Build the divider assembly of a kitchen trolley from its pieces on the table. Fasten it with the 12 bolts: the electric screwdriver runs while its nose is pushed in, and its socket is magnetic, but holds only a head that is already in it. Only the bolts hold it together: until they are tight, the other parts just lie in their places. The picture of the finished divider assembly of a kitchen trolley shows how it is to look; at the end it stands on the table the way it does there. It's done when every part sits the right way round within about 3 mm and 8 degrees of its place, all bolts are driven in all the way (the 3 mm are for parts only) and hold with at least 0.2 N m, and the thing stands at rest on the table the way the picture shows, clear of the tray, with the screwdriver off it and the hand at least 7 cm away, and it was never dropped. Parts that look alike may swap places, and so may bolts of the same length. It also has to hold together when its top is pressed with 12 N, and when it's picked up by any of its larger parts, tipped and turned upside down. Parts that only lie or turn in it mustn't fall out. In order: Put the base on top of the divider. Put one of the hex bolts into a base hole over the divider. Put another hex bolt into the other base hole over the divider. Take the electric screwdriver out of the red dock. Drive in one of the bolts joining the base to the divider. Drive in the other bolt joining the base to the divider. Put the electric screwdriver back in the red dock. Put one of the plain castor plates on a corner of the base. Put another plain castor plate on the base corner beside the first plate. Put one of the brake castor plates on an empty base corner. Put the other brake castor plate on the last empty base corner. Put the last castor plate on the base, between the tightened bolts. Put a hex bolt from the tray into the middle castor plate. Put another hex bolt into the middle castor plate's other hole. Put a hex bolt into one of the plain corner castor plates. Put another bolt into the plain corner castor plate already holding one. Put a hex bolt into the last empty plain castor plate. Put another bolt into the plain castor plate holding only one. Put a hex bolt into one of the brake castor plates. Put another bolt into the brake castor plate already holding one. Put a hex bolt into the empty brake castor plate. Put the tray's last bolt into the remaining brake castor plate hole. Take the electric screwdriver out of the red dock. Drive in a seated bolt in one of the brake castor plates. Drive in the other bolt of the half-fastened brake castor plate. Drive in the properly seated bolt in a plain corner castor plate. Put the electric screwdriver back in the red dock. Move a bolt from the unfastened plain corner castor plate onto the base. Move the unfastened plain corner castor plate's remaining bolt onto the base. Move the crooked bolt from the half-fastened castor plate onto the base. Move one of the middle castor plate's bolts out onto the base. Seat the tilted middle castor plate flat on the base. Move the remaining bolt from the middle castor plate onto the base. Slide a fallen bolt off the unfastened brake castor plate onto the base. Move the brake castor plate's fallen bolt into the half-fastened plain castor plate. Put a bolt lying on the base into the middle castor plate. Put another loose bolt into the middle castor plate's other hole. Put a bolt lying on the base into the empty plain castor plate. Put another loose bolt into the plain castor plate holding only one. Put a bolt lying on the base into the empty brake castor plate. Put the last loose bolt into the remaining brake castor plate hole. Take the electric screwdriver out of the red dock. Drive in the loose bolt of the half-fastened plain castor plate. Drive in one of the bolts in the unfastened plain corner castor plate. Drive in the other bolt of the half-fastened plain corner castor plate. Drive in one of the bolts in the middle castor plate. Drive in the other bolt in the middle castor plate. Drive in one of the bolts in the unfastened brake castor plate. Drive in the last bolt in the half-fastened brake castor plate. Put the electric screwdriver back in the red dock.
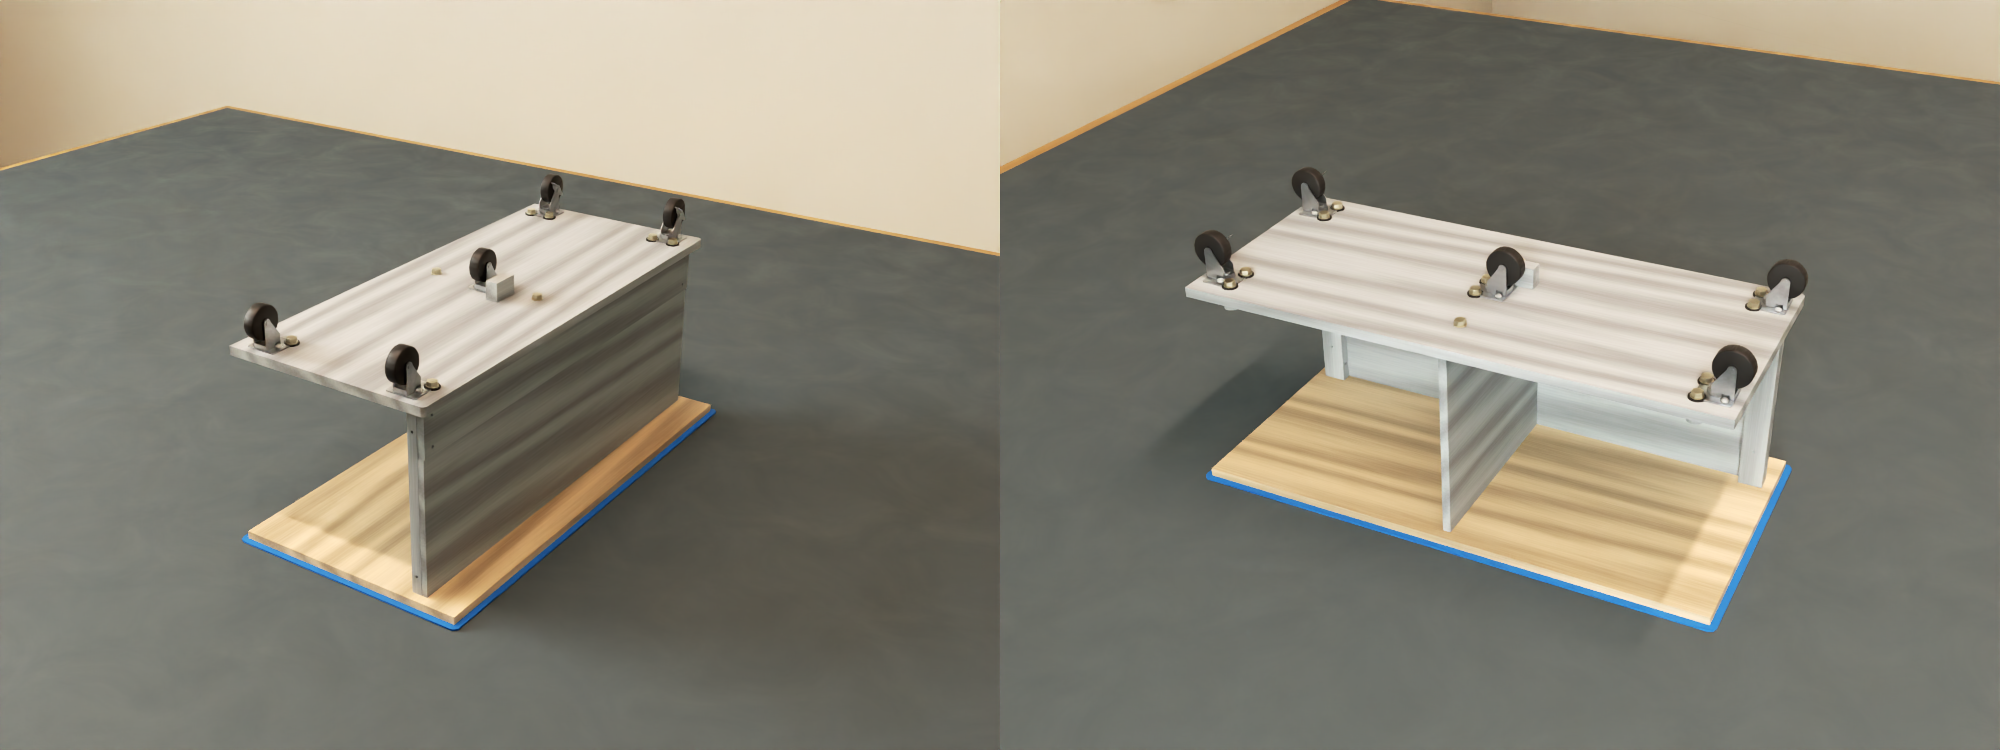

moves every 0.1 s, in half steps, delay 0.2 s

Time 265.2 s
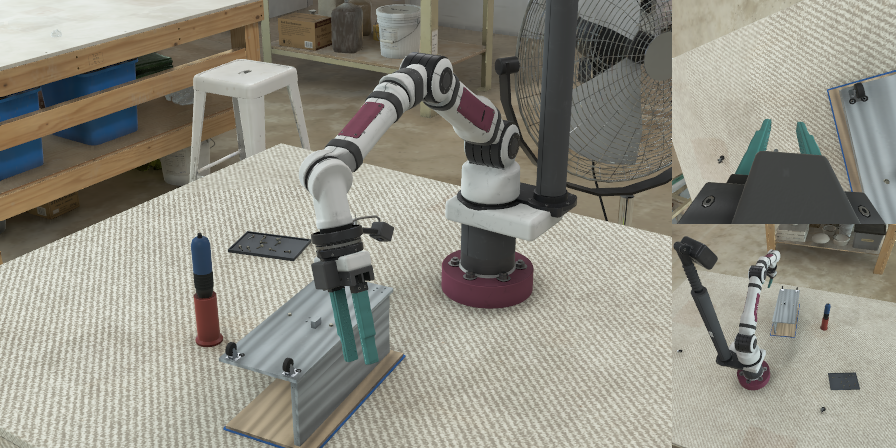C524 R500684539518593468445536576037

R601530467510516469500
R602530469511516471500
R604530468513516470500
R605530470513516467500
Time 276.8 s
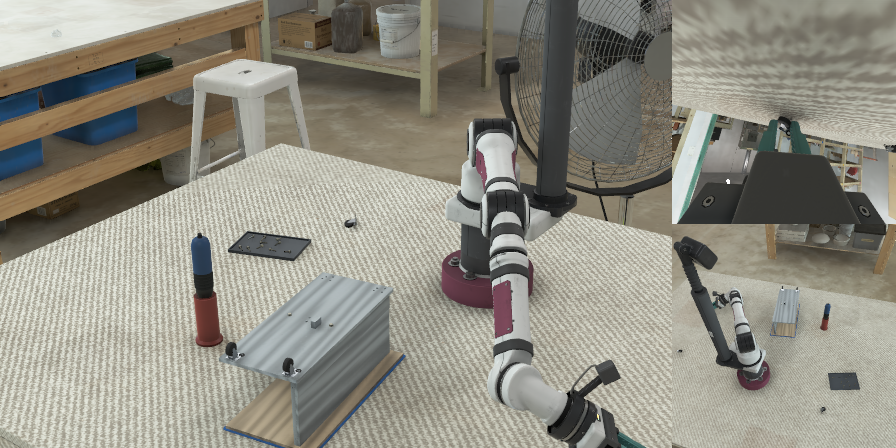C524 R602720519584550480517510598019

R439460526537514500500
R423460535546518499500
R416462542553522500500
R412464548556524500500
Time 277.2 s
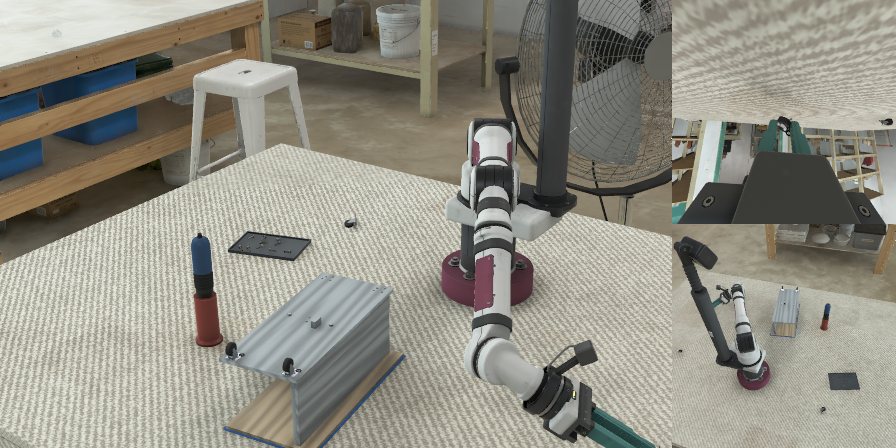C524 R591712523583553483527490596019

R413464553554524501500
R411466554554526501500
R412468555554528501500
R413470557553530504500
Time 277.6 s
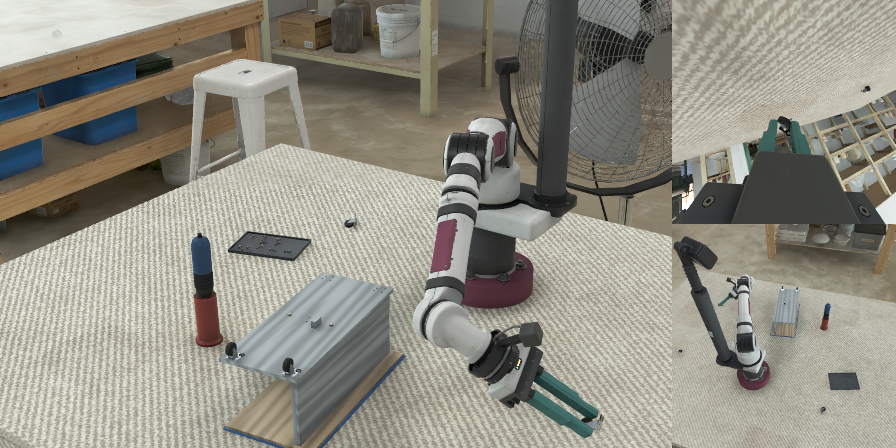C524 R573704533580559488544457579019

R415470561553530504500
R415472565553532504500
R415474565553534504500
R417472569554536506500
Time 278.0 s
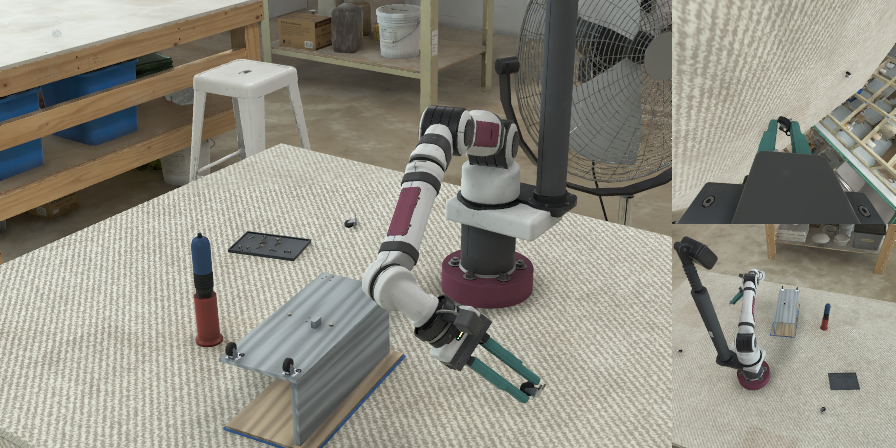C524 R554697545576565494560434546019

R421470571552536507500
R425468574552536507500
R427468574552536507500
R428468576552536507500
